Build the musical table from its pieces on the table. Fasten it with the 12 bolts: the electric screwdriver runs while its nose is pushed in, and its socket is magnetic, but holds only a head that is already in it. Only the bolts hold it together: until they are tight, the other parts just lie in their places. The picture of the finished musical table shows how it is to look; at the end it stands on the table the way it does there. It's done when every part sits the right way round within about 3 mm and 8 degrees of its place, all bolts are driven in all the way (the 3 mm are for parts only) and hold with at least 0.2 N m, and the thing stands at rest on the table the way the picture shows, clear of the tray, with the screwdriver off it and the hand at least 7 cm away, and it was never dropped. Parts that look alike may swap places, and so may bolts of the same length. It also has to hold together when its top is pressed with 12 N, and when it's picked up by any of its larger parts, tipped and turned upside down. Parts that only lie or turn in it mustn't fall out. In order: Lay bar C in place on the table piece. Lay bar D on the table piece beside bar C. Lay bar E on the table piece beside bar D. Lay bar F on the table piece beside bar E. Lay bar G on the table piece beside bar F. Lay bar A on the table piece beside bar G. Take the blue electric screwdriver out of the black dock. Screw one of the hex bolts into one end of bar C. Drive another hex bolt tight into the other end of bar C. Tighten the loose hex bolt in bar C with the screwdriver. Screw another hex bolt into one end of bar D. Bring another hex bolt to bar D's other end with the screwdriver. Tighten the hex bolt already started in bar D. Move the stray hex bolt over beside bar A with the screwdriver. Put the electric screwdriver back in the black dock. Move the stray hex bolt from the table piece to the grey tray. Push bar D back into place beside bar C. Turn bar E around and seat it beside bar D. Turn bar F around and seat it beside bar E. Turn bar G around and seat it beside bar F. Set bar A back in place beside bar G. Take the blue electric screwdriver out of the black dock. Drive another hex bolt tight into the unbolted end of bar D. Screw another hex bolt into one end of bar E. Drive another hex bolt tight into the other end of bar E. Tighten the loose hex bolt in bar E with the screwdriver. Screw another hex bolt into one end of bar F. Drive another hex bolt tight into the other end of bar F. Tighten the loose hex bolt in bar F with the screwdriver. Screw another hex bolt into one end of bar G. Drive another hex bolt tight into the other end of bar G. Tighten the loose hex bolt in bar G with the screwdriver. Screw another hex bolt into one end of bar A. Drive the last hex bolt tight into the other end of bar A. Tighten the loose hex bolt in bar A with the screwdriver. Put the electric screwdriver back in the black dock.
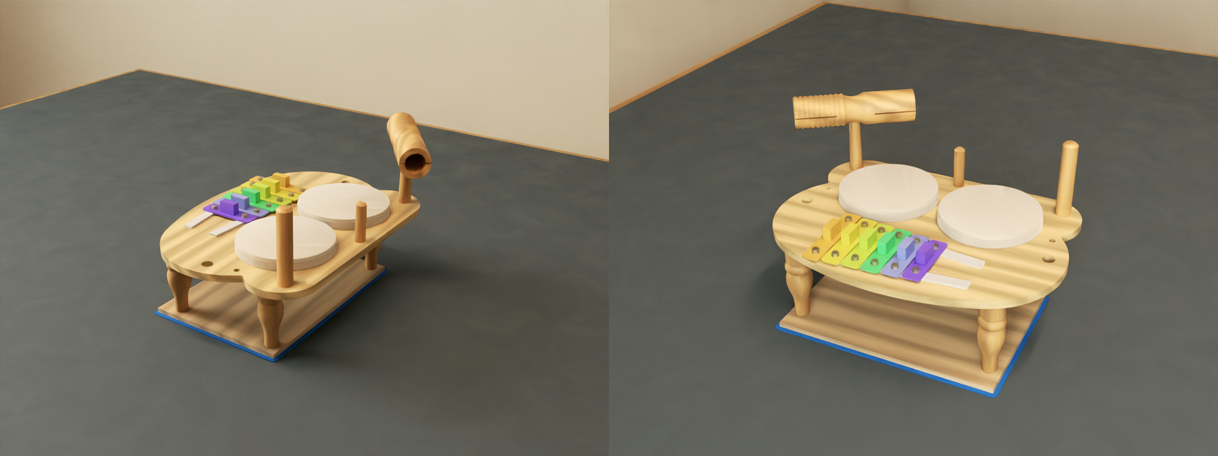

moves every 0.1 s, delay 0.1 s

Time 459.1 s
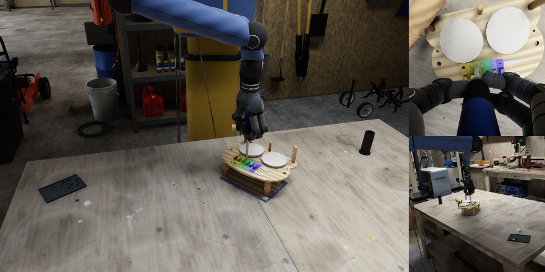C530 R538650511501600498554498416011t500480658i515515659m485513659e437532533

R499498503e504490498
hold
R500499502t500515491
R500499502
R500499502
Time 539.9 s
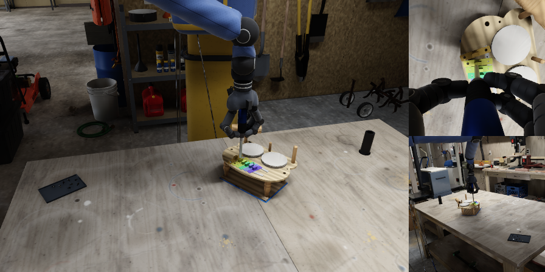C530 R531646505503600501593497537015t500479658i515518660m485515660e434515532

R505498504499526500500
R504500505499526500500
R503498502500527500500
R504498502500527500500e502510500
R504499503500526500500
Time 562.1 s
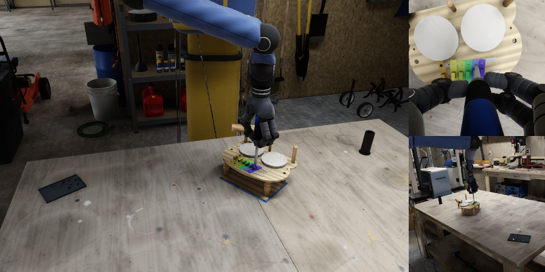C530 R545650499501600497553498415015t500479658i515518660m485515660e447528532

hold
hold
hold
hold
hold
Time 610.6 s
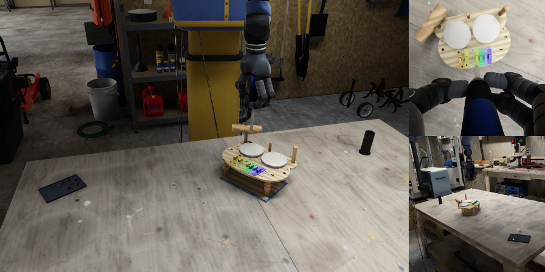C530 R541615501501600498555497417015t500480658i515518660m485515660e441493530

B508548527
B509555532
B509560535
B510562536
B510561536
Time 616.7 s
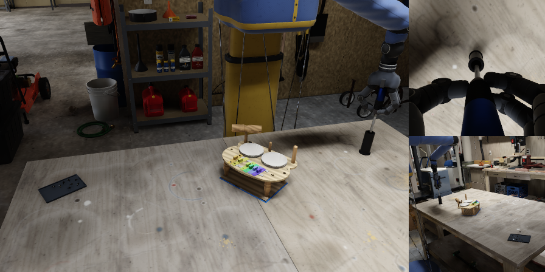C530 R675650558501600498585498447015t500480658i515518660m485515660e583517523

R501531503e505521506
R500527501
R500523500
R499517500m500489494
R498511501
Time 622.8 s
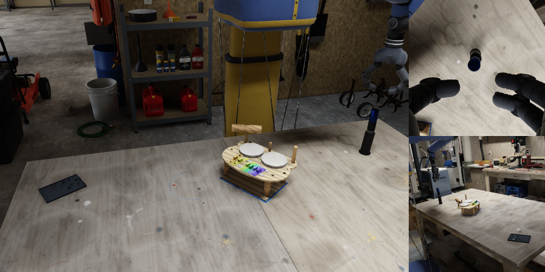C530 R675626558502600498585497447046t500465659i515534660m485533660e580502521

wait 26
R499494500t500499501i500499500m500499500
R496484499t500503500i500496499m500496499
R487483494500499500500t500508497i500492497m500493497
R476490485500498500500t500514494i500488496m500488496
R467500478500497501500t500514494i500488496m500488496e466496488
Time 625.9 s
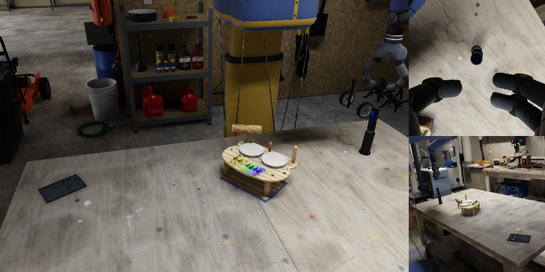C530 R669621555502600498586497449032t500473656i515526658m485527657e573499519

R463508473500496501500t500513495i500488497m500488497
R462512473500496500500t500507499i500493499m500493499
R460512474500496500500t500506499i500493499m500493499e459502488
R460513476500496501500t500503501i500496501m500496501
R463511477500495501500i500496501m500496501
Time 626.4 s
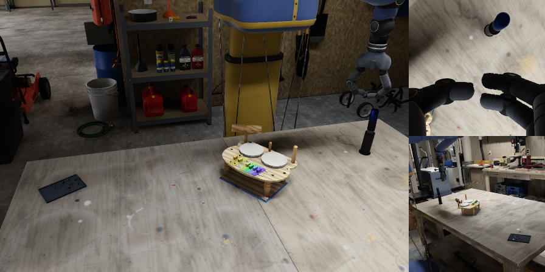C530 R650626541502600498589497455006t500486653i515514655m485514655e556499513

R463513477500495501500t500492506i500507505m500507505e462505494
R462511475500494500500
R461511475500494500500e460502496
R460509475500494501500
R460511476500494501500
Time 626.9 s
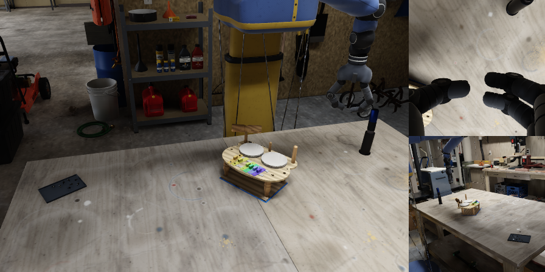C530 R628633527501600498594498465019t500479658i515520660m485520660e534500510

R461512475500494500500e462502499
R461511474500494500500
R460512473500494501500
R459514474500494501500e465504503
R460511474500494500500
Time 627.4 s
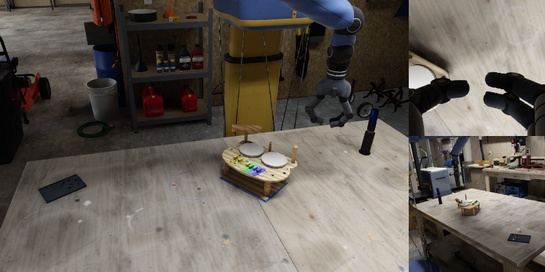C530 R606640512501600499597499476020t500478659i515520660m485520660e514501510

R462511476500494500500
R463509475500495500500e472500504
R463512477500495501500
R464513476499495501500
R463515477499495500500
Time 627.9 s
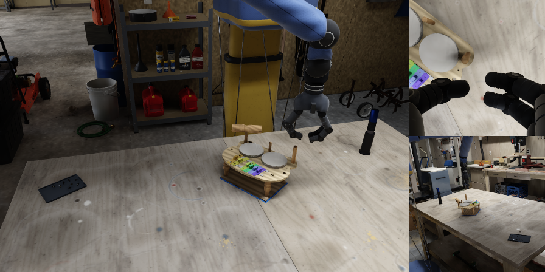C530 R582648497500600500599500488020t500478659i515520660m485520660e494502513

R463512476500495500500
R463514477500496500500e473517508
R465516476499496500500
R470520480499497500500
R480523485499498501500
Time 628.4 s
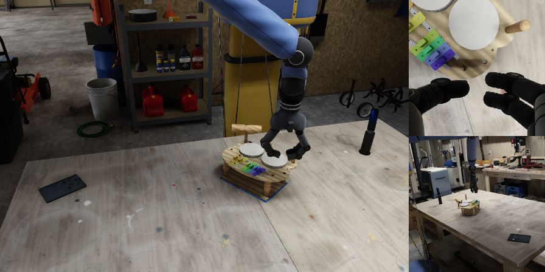C530 R564657484501600500600499495020t500478659i515520660m485520660e482507516

R488524492499498501500
R495520497
R498512500
R500504502
hold
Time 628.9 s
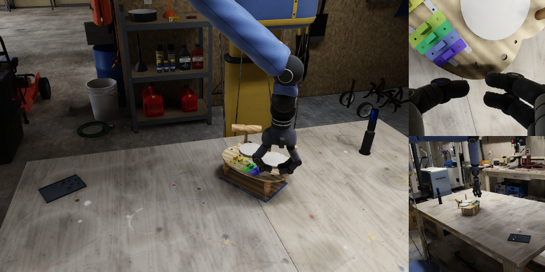C530 R559667481500600500600500497020t500478659i515520660m485520660e481514517

R501498501500500500500
hold
hold
R501496501
hold
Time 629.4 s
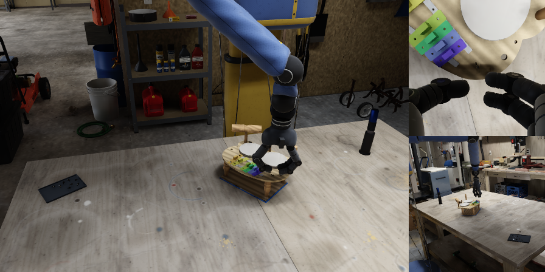C530 R559667481500600500600500497020t500478659i515520660m485520660e481514517

hold
hold
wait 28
R501502504500499500500t500502500
R501509509500496500500t500505498i500497499m500497499
R500514511500494500500t500510495i500492496m500493497
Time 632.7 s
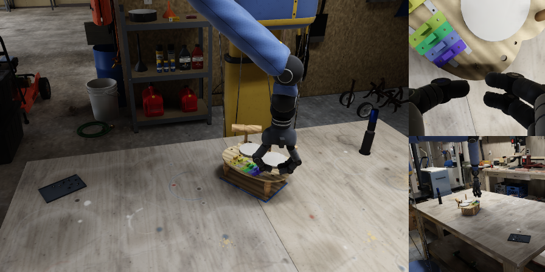C530 R559668481500600500600500499019t500479659i515520660m485520660e481514517

R501513508500494500500t500514492i500488494m500488494
R501510505500496500500t500513493i500489495m500489495e500514502
Rt500508497
Rt500490507i500506505m500506505
hold
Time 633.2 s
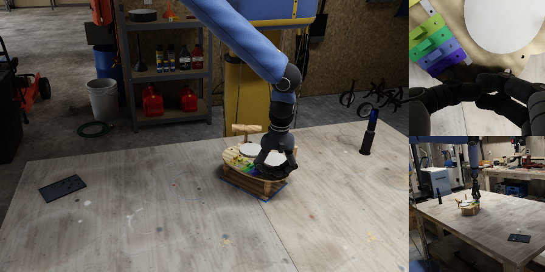C530 R559674484500600500600500506000t500494651i515508655m485508655e481519518

hold
hold
R501500501
R501501501
R501502502
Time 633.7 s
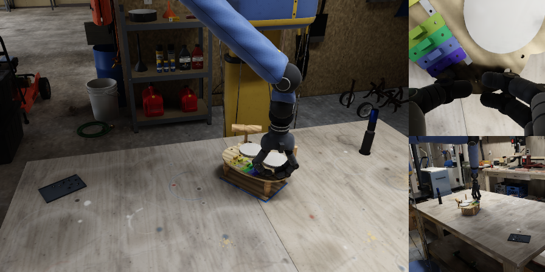C530 R559674484500600500600500506011t500483658i515516660m485516660e481519518

R501501501
R501501501
R501501501
R501501502
hold
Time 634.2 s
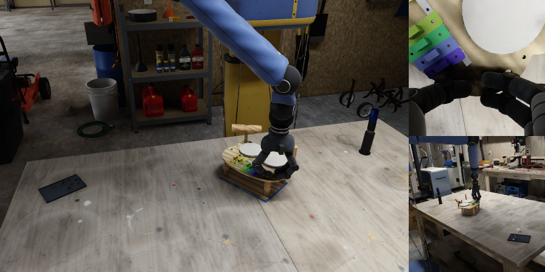C530 R559675484500600500600500506011t500483658i515516660m485516660e482520518

R501500501
R501500501
hold
R500497501
hold
hold
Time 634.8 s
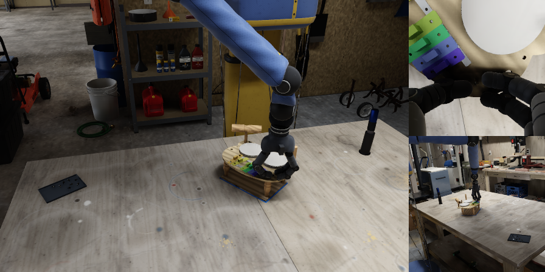C530 R559676484500600500600500506011t500483658i515516660m485516660e482520518

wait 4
R501497502
R501496502
hold
hold
hold
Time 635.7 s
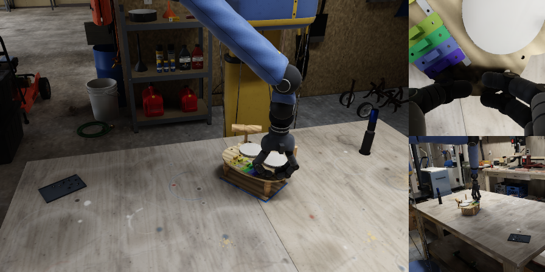C530 R559675484500600500600500506011t500483658i515516660m485516660e481520518

hold
hold
hold
hold
hold
hold
hold
R500499501
hold
hold
hold
hold
hold
hold
hold
R501498501
hold
R501498501
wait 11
Rt500506500i500495500m500495500
hold
Ri500495500m500495500
Rt500504500i500495500m500495500
Rt500503500i500495500m500495500
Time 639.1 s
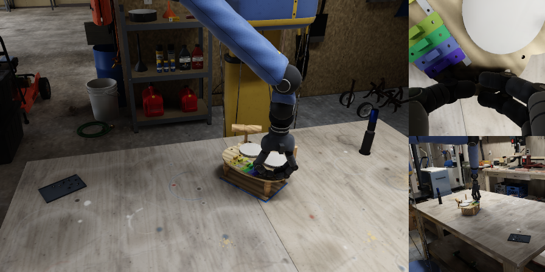C530 R559675484500600500600500506001t500488658i515511660m485511660e481520518

Rt500499500i500499500m500499500
Rt500501499i500498499m500499499
Rm500499499
hold
Rt500501500
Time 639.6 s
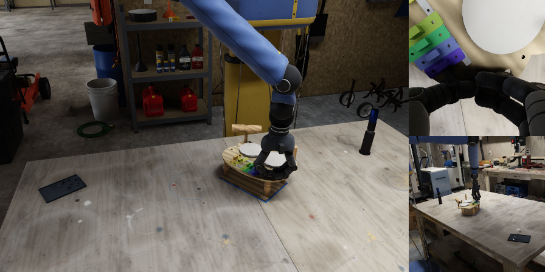C530 R559675484500600500600500506000t500490658i515507660m485508659e481520518

hold
hold
hold
hold
hold
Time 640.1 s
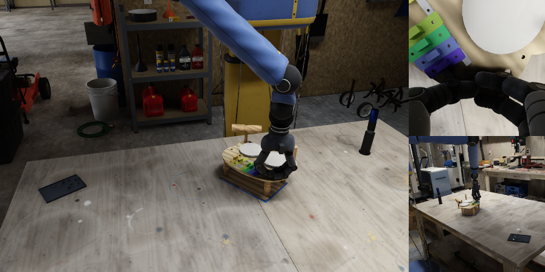C530 R559675484500600500600500506000t500491658i515507659m485507659e481520518

hold
hold
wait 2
R501497501
R500496501
R500495501
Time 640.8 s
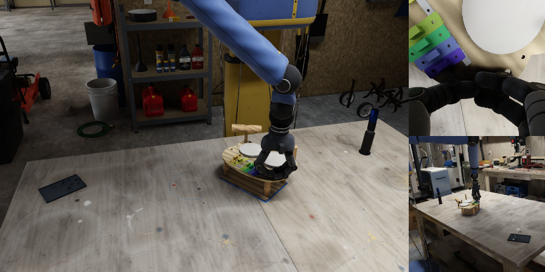C530 R559675484500600500600500506000t500491658i515507659m485507659e481520518

R501494502
R502491502
R502488502
R502486495
R502485484
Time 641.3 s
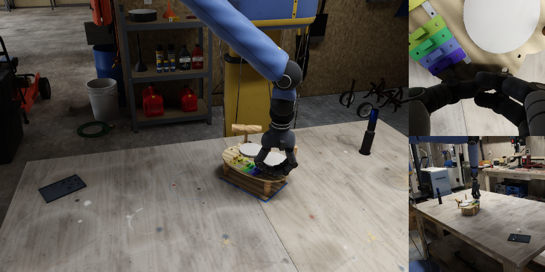C530 R559670484500600500600500506000t500491658i515507659m485507659e480517518

R502488483
hold
R501498500
hold
hold
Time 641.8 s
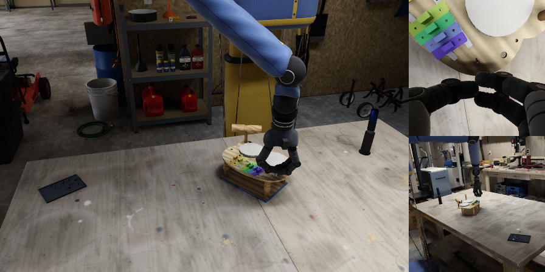C530 R560667479500600500600500506000t500491658i515507659m485507659e481516517

hold
hold
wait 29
R501501504499498500500t500499500i500501500m500501500
R501504509499495500500t500496500i500504500m500504500
R501507513500493500500t500493501i500508501m500508501e503503499
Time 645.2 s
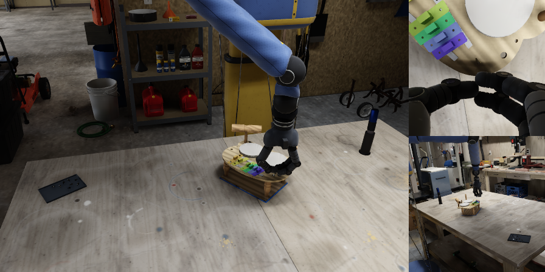C530 R560667479500600500600500507000t500491658i515507659m485507659e481516517

R502510513500490500500t500493501i500508501m500508501
R503511511500491500500
R502510506500494500500i500503500
R500508503500496500500
hold
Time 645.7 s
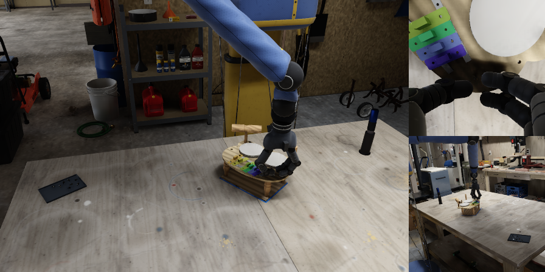C530 R561673484500600500598500522010t500483659i515515660m485516660e483518517

hold
hold
hold
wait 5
R500499501
R500500501
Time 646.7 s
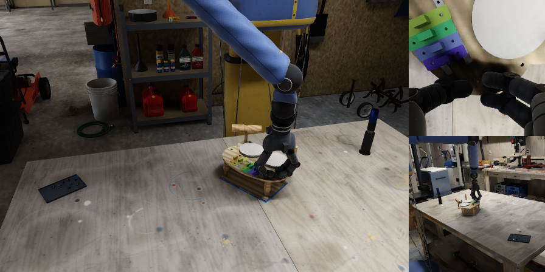C530 R560674484500600500597500523011t500483659i515516660m485516660e483519517

R499501500
R500501500
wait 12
R501498502
hold
hold
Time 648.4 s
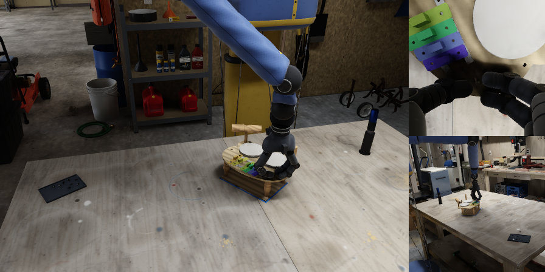C530 R560675484500600500597500523011t500483659i515516660m485516660e483519517

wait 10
Rt500506500i500495500m500495500
hold
Ri500495500m500495500
Rt500504500i500495500m500495500
Rt500504500i500495500m500495500
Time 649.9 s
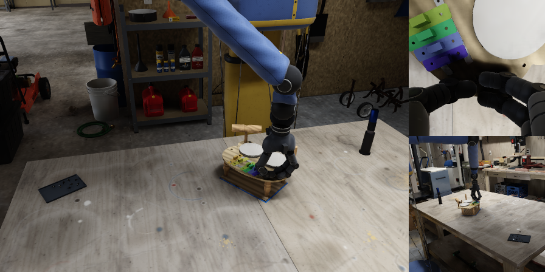C530 R560675484500600500597500523000t500489659i515511660m485511660e483519517

Rt500501499i500498499m500498499
Rt500501499i500498499m500498499
Rt500501499i500498499m500498499
hold
Rm500499500
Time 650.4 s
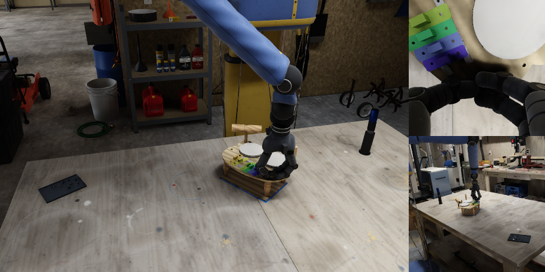C530 R560675484500600500597500523000t500491658i515507659m485507659e483519517

hold
hold
hold
hold
hold
